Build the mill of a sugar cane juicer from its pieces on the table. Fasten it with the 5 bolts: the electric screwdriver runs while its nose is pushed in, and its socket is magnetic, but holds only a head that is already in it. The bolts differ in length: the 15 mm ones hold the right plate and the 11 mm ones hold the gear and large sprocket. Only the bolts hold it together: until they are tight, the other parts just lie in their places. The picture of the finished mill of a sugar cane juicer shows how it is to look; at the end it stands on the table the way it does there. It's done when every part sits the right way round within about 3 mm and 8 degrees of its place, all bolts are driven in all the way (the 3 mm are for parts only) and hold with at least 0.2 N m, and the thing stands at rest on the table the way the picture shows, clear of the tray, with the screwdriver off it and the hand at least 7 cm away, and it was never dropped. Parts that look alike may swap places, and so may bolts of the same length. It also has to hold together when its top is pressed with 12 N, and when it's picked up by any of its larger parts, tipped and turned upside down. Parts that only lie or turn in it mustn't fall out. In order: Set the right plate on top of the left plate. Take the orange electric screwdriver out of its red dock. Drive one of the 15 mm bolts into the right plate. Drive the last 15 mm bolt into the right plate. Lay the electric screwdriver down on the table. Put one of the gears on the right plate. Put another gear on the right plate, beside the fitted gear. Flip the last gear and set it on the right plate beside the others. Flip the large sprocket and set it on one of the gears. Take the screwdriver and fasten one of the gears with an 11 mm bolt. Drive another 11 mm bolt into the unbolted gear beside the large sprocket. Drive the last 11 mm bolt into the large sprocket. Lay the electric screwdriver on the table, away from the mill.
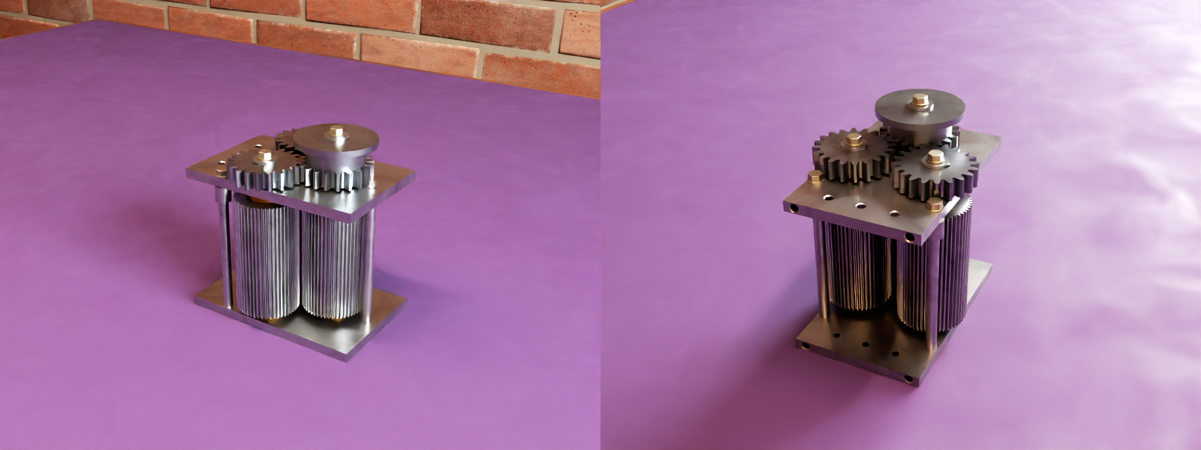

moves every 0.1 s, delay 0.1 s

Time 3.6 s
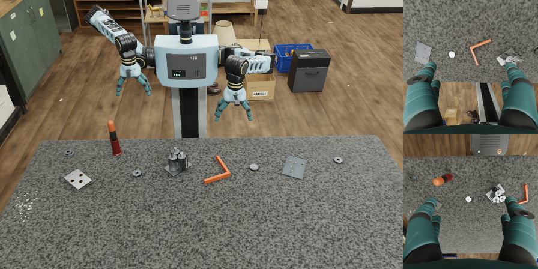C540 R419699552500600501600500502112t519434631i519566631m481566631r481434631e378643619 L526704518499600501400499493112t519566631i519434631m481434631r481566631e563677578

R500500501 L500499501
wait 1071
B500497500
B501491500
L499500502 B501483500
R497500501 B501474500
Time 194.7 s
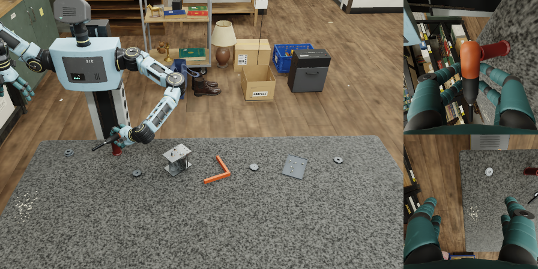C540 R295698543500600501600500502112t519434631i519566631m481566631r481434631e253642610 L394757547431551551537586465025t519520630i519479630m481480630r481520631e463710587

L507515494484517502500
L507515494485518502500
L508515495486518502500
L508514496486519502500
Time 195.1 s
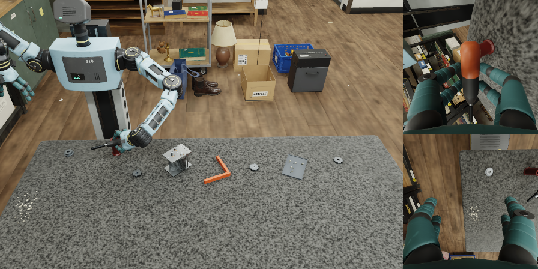C540 R294699543500600501600500502112t519434631i519566631m481566631r481434631e253642610 L396763545440558554525578443025t519520630i519479630m481480630r481520631e460711583

L509515496487519502500
L508514496488519502500
L508513497489519502500
L507511498491517502500
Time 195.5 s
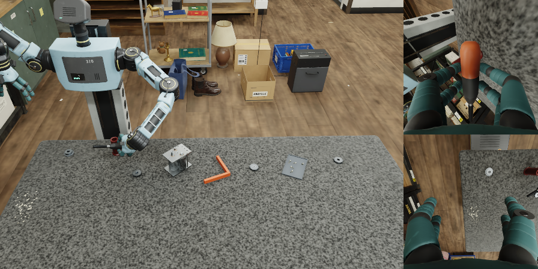C540 R294699543500600501600500502112t519434631i519566631m481566631r481434631e253642610 L400768544451565558508569428025t519520630i519479630m481480630r481520631e456712580

L506509499493514502500
L505507500495511502500
L503504500496508501500
L502502501497506501500
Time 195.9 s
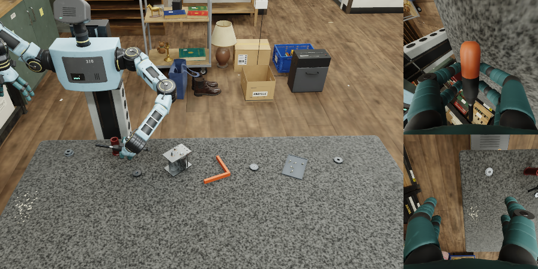C540 R294699543500600501600500502112t519434631i519566631m481566631r481434631e253642610 L402772543460569560493563422025t519520630i519479630m481480630r481520631e454713578

hold
hold
hold
hold
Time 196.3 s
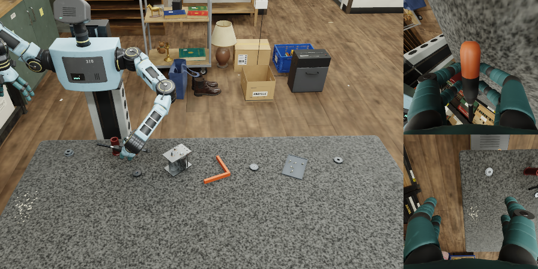C540 R294699543500600501600500502112t519434631i519566631m481566631r481434631e253642610 L403773543462571560488561421025t519520630i519479630m481480630r481520631e453713577

Lt500478491
L500499501
hold
hold
hold
hold
hold
hold
hold
hold
hold
hold
hold
hold
hold
hold
Li500535482
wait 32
Lr500463478
hold
hold
hold
hold
hold
hold
hold
hold
hold
hold
hold
hold
hold
hold
hold
hold
hold
hold
hold
hold
hold
hold
hold
hold
hold
hold
hold
hold
hold
hold
L500499500499499500500
L499499498497498501500
L498500496495497503500
L496500494492495505500
L495500492489494507500
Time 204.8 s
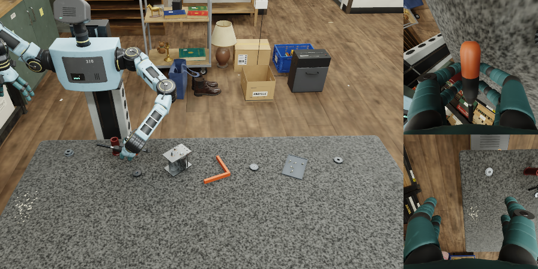C540 R294699543500600501600500502112t519434631i519566631m481566631r481434631e253642610 L402773542461572557489558420025t519520630i519479630m481480630r481520631e454713578

L495499490487493509500
L494498488485493512500
L493497488483492513500
L493495488482492514500
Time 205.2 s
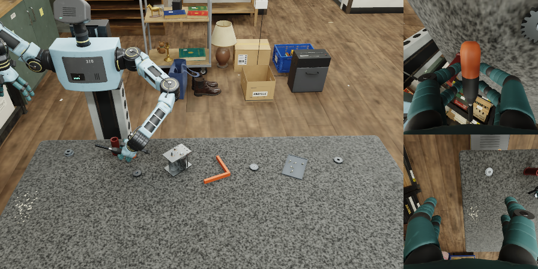C540 R294699543500600501600500502112t519434631i519566631m481566631r481434631e253642610 L400774538450574544490546412025t519520630i519479630m481480630r481520631e458713582

L494493488482492514500
L495491488482493514500
L495490488482493514500
L495489488482492514500
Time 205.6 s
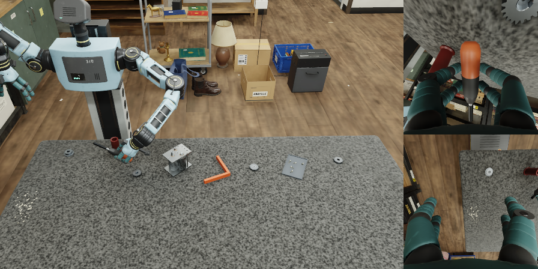C540 R294699543500600501600500502112t519434631i519566631m481566631r481434631e253642610 L398772533435572524493525403025t519520630i519479630m481480630r481520631e463714588

L497487488482492514500
L498486489482492514500
L499484489481492513500
L500483489481491513500
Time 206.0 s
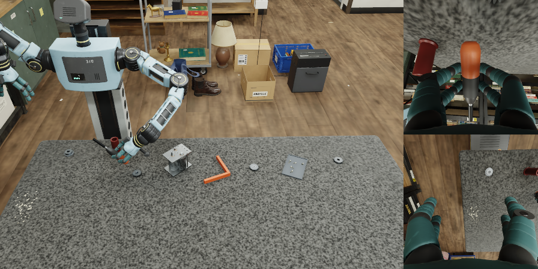C540 R294699543500600501600500502112t519434631i519566631m481566631r481434631e253642610 L396767528422563501500501400025t519520630i519479630m481480630r481520631e468714597

L502482488481490512500
L504481489482490512500
L506480489482489512500
L507480489482488511500
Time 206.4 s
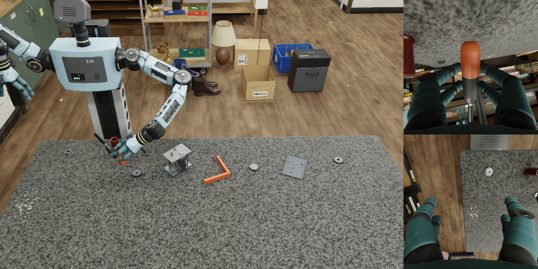C540 R294699543500600501600500502112t519434631i519566631m481566631r481434631e253642610 L396762524416551482511482402025t519520630i519479630m481480630r481520631e471714602

L508480488482487510500
L510479489482487510500
L513477490483486509500
L516477491483485508500
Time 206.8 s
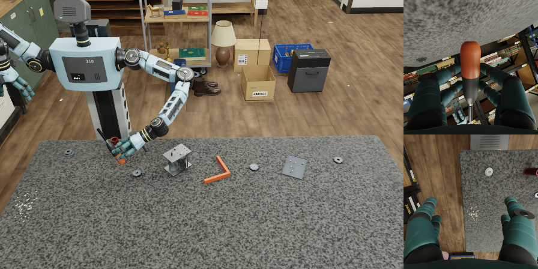C540 R295699543500600501600500502112t519434631i519566631m481566631r481434631e253642610 L399755519415534461527465410025t519520630i519479630m481480630r481520631e473713609

L518477491484484507500
L520478492485483507500
L522479493486482506500
L524481493487481505500
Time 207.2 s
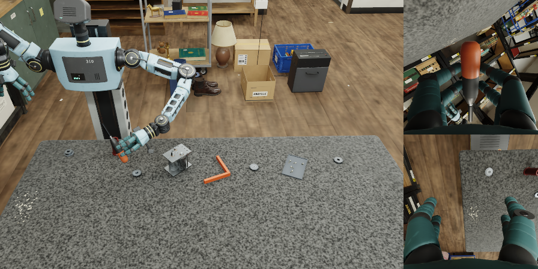C540 R295699543500600501600500502112t519434631i519566631m481566631r481434631e253642610 L406746514423516438548451427025t519520630i519479630m481480630r481520631e476712617

L526482493488480504500e502499517
L529484493489479503500
L531486494490478502500
L534488495492478501500
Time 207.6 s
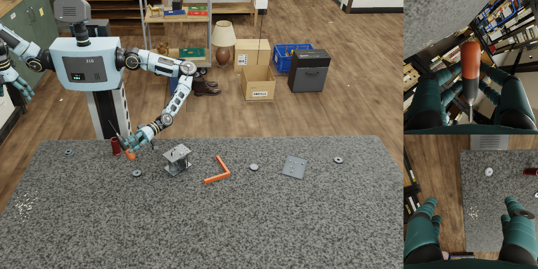C540 R295698543500600501600500502112t519434631i519566631m481566631r481434631e253641610 L415740512437504423563445445024t519520630i519479630m481480630r481520630e476712621

L537489497494477500500
L539489500495476499500
L541490503497476499500
L544493505499476498500
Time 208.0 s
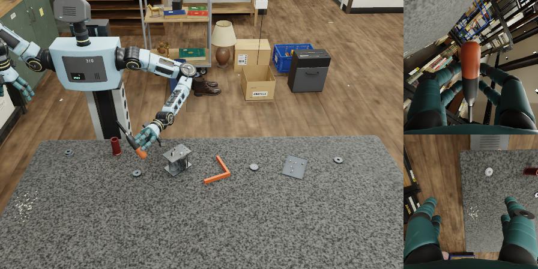C540 R295699543500600501600500502112t519434631i519566631m481566631r481434631e253641610 L427737509459498409575442468024t519520630i519479630m481479630r481520630e473721631

L546496506501476497500
L546500508503476496500
L545503509505476496500
L545506510507477496500
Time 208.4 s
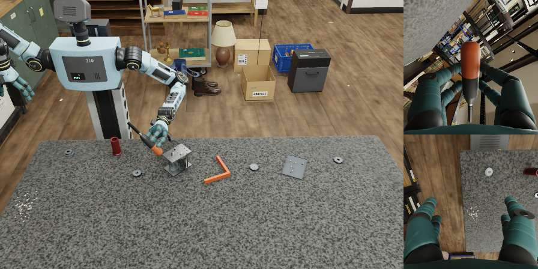C540 R295699543500600501600500502112t519434631i519566631m481566631r481434631e253641610 L443736511485500401578439488024t519520630i519479630m481479630r481520630e461740642

L545507510508478495500
L545507512510479495500
L545507515512480494500
L543508519513481494500
